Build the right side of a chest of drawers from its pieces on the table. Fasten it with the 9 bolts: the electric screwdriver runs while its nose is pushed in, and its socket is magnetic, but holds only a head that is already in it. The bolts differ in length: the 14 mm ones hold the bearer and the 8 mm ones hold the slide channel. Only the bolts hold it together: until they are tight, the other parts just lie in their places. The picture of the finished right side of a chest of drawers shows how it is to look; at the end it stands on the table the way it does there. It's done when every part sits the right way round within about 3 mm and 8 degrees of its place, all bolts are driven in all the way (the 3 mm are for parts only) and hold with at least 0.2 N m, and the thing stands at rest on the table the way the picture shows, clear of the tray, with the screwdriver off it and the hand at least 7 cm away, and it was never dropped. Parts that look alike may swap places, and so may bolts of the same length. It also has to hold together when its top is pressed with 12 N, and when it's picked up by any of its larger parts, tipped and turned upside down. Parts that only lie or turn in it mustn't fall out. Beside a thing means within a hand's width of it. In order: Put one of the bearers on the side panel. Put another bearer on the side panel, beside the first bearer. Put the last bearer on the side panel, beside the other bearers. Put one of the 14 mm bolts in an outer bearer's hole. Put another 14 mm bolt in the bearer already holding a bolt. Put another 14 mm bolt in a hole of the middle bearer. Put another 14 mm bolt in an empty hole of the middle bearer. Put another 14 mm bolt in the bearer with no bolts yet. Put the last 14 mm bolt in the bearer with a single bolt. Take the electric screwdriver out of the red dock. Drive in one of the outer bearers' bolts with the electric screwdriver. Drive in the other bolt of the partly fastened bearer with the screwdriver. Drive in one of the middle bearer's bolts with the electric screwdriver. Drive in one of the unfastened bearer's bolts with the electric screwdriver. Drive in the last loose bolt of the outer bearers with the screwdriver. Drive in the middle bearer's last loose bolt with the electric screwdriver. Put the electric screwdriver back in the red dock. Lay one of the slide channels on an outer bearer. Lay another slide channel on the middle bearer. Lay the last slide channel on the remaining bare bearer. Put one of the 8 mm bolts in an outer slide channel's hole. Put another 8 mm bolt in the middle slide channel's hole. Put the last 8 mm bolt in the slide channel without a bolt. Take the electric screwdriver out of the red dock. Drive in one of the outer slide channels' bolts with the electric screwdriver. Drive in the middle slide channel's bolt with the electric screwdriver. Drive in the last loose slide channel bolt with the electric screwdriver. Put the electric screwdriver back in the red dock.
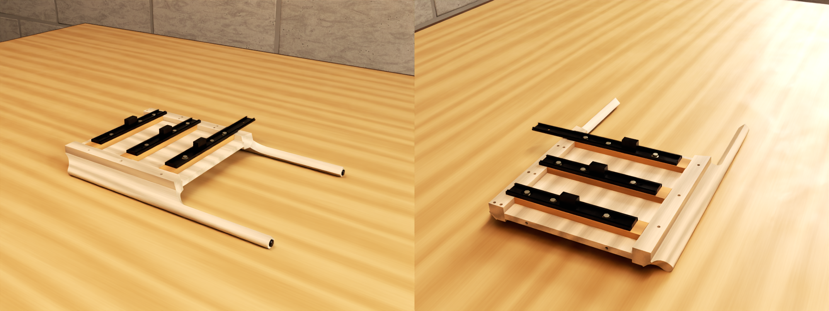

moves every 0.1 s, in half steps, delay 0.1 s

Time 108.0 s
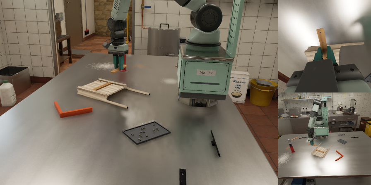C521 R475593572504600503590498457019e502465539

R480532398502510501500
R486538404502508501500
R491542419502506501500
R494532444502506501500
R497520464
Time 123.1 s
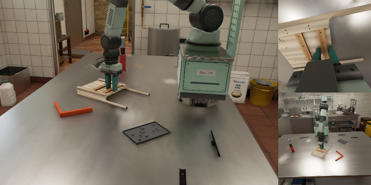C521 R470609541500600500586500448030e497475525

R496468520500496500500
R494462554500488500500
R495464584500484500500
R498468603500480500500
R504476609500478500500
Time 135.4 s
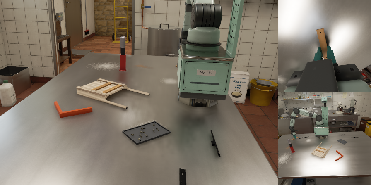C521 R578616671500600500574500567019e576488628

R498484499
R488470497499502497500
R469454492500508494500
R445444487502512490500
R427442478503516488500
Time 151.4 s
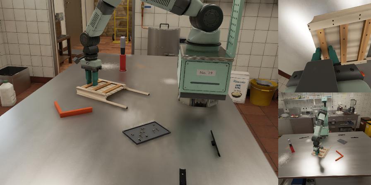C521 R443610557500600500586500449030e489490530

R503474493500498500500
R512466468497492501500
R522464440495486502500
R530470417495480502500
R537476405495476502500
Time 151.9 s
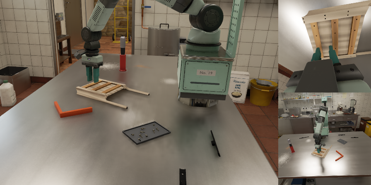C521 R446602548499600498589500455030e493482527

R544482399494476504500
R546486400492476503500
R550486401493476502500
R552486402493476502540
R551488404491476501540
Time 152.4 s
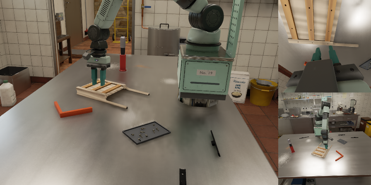C521 R457598524498600492596500474030e501471519

R553490403491476501540
R557492404491476501540
R556494408493476502537
R557498411492476499500
R560500412492476499500
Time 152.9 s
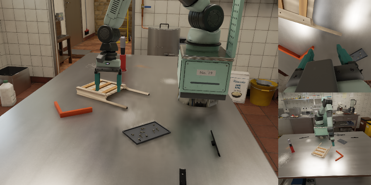C521 R472595497499599484600501498087e509465513

R562502415492476499500
R562504413492474499500
R563506415492474499500
R572506415493474497500
R573508419493476497500
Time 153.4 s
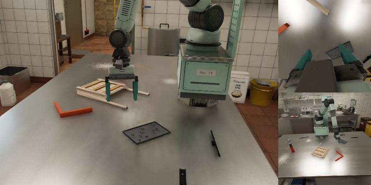C521 R489596474504597477598500521094e513464506

R575510420491476496500
R567514428493476497500
R559516437493478497500
R544514453494486498500
R526510472496492499500
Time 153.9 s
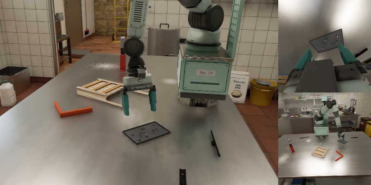C521 R507600456512595473591500541094e514467499

R511504487
R503502497
hold
hold
hold
hold
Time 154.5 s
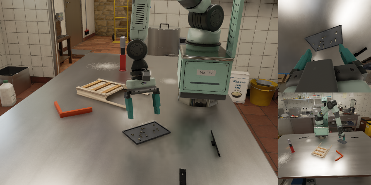C521 R509601453513595472590500543094e514469497

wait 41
R498500499500498496460
R498502495501498487460
R497506486495496474460
R496512473484492459460
R494520467467492457466
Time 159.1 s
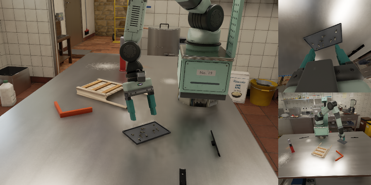C521 R509602451526592470589489545062e513472496

R492526467447498466500
R493524469435506479500
R492520476433512489500
R493514480443512497500
R493508486461510502500
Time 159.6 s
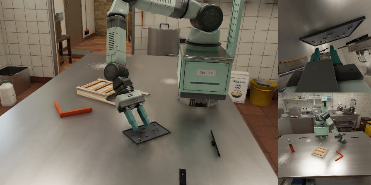C521 R508608443544560433587493550036e488500522

R497502492478506502500
hold
R500500500
R500500500500502500500
hold
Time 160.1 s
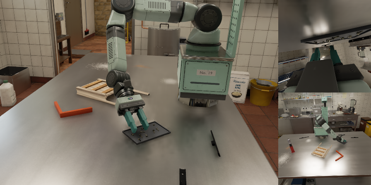C521 R507608442541550424588500547036e483513536

R500500500
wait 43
R500502500500500500476
R500504500500498500500
R502506501
R500506500498496499500
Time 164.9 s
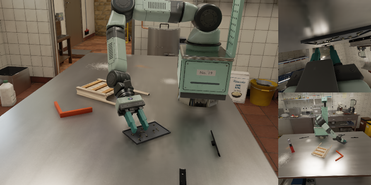C521 R507608442540550424588500547027e483514536

R500508500
R503508499
R503510499
R500510500
R499510502
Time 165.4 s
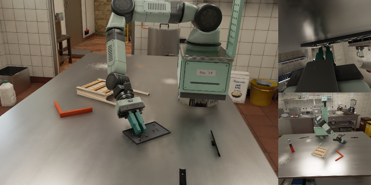C521 R507610442542549424588500548012e483516535

R500508500
R500506500
R500506500
R500506500
R500500500
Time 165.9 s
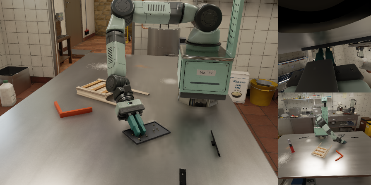C521 R507612442542549424588500548012e483518534

hold
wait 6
R500500500500500500497
hold
hold
hold
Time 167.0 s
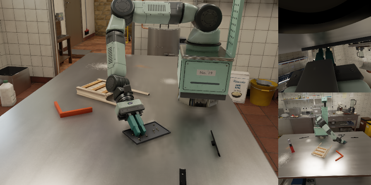C521 R507612442542549424588500548010e483518534

R500500500500500500497
hold
hold
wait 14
R498490499
R497476503501500503500
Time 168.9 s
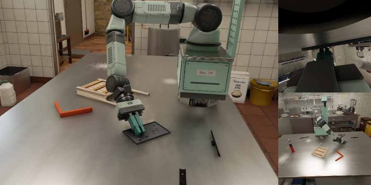C521 R507612442542549424588500548006e483518534

R482460523502502512500
R465452546503504525500
R452448563506506535500
R447452569509506538500
R444456577510506540500
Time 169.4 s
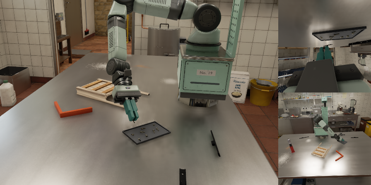C521 R499601452529559424588516546006e484505545

R443460579512504539500
R442462582516502541500
R442468582519502540500
R446474582521502534500
R445476584525500534500
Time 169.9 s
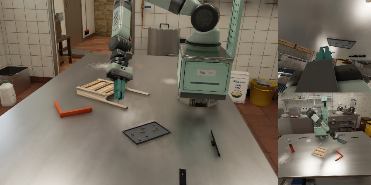C521 R484591473502574433579540547006e492488564

R446482582526500532500
R445486586529498531500
R444492588530498527500
R444494588533496526500
R444500588534496522500
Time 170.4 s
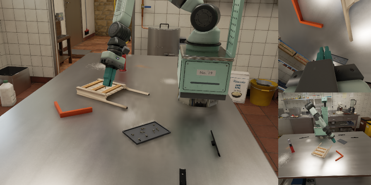C521 R469587496480586453565547559006e501471565

R447502586536496518500
R448508589536496517500
R447514591538496513500
R451520590538496508500
R451520592538496507500
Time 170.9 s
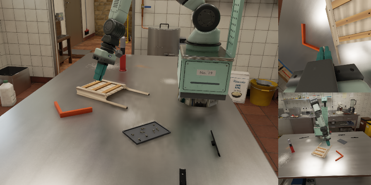C521 R455590519468593481556534575006e505462551

R455526592538496502500
R455532592539494500500
R460536585536494497500
R467538577530496495500
R476532555523498496500
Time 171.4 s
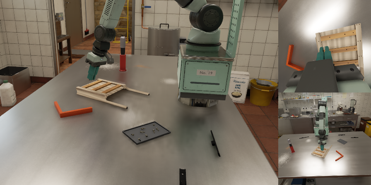C521 R443597542468594510551509585006e501468530

R486522535516498498500
R493512517
R498504506503500499500
hold
hold
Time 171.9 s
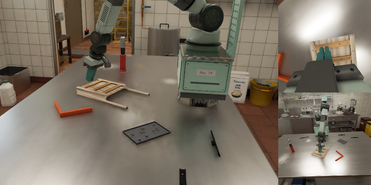C521 R441601549469593518550500586006e497476522

hold
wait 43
R500502500
R500506500
R500510500
R501510498
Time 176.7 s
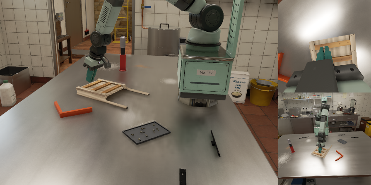C521 R441602549469593518551500586006e497477522

R499510497
R498510499
R500510500
R502510501
R500508500
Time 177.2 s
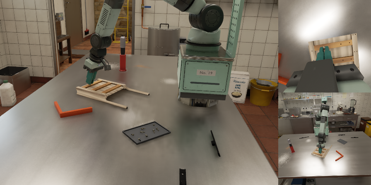C521 R441605549469593518551500586006e496478522

R500506500
R500506500
hold
R500506500
R500506500
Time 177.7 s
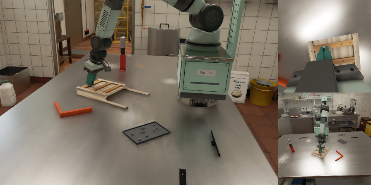C521 R441606549469593518551500586006e495480523

R500508500
R500508500
R500508500
R500506500
R500500500
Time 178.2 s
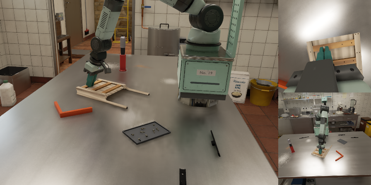C521 R441608549469593518551500586006e494481524

hold
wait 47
R500500500500500500507
hold
hold
hold
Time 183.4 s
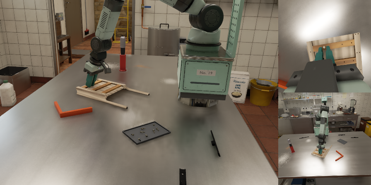C521 R441608549469593518551500586013e494481523

R500494500
R500482500
R504468489496502499500
R514456465489502496500
R523452440479504494500
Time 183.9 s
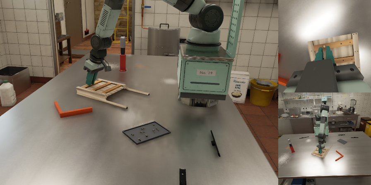C521 R441604548470594518551500586013e496478523

R534456419471506491500
R542466409470508488500
R546472404469508486500
R550476406469510486500
R555478405470510484500
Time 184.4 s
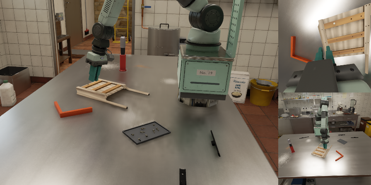C521 R450594528479598497556515581013e504466523

R557482404471510482523
R558486407471508482500
R563490411471508480500
R567494412471510480500
R570498416474510479500e498502506
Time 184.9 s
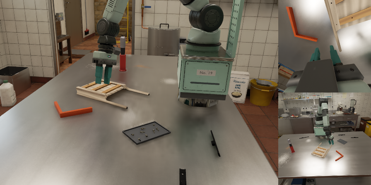C521 R466589503493596472566525570036e508461525

R570502420475508477500
R571508423475506477500
R572512427475508475500
R574516426476508473500
R575518429476506473500
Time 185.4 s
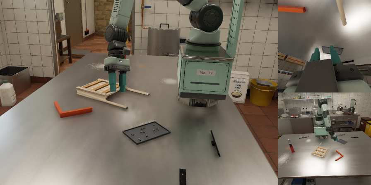C521 R485591482509587451577525558036e505464528

R577522436476506473500
R578524438475506471500e458562507
R578528443476506469500
R579534447478504468500
R576542455478502468500
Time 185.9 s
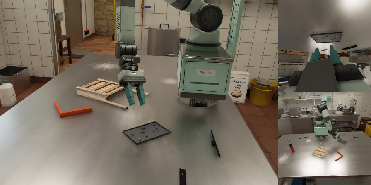C521 R505596465526570433586515549036e495478530

R567548462481502471500
R555546470484502474500
R537532478490500483500
R520518487495500490500
hold
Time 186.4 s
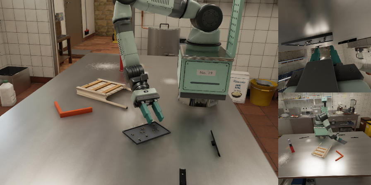C521 R521607456539552424589502547036e486502529

R503502499498500499500
hold
R499500502500500500500
hold
hold
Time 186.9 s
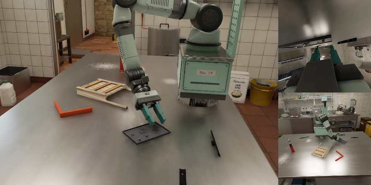C521 R522608455540550423588500547036e486504529

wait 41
R500502500500500500476
R500504500
R499508497
R499508497
R500508500
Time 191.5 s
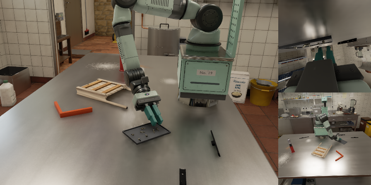C521 R522609455540550423588500547012e486504528

R502508501500498500500
R502510501
R500510500
R500510500
R500508500
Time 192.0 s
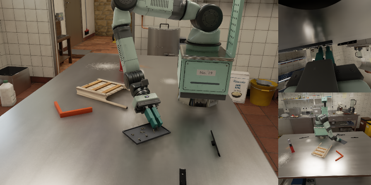C521 R522611455541550424588500547012e485507528

R501506498
R501506498
R500506500
R500506500
R500500500
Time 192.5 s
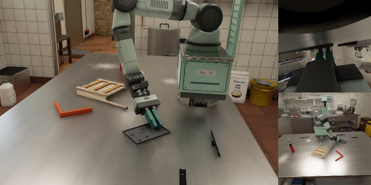C521 R522612454541549423588500547012e485508528

hold
hold
hold
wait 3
R500500500500500500497
hold
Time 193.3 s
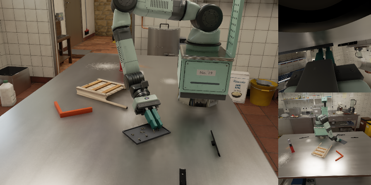C521 R522612454541550424588500547012e485508527

R500500500500500500496
hold
hold
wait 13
R499494502500500500497
R499482502499500502500
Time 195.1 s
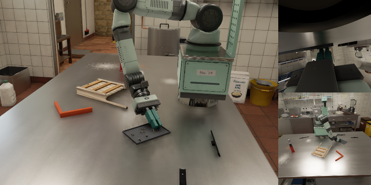C521 R522612454541550424588500547007e485508527

R488468508499496513500
R470456521495486535500
R453450533490478552500
R444452543490470563500
R441460546492466564500
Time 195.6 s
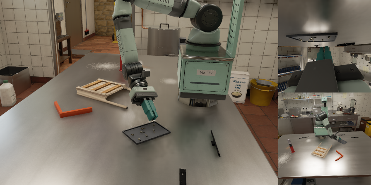C521 R516604459536555425581521554006e487495532

R438466549496464565500
R437470550497462563500
R438474553499458562500
R439476557500454560500
R440478560503452559500
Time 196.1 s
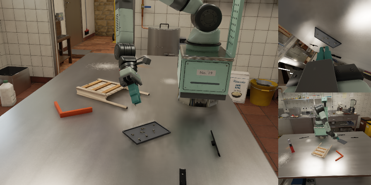C521 R500595471524569432535559573006e494478539

R438482564504450555500
R438484566505448552500
R439484566506444550500
R440484571510442547500
R441486573509440542500e515480500
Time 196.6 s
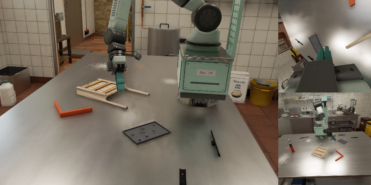C521 R484590488515581443467558574006e500467543

R439490577510438540500
R441494580509436538500
R444498583508436533500
R447502585508434529500
R448504587507430526500
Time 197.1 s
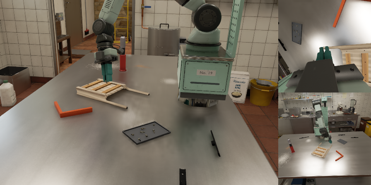C521 R468587509513590457415532542006e502465546

R451506586506430522500e486524525
R450512588505428519500
R455514586502428516500
R460516592499428514500
R463520593496428511500e479550543
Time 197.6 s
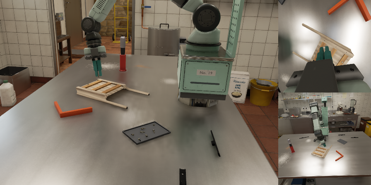C521 R455590532518594471403513480006e498472554

R463528599494426509500
R467532594491428505500
R471538590490432503500
R478536571491444501500
R487528549493462502500
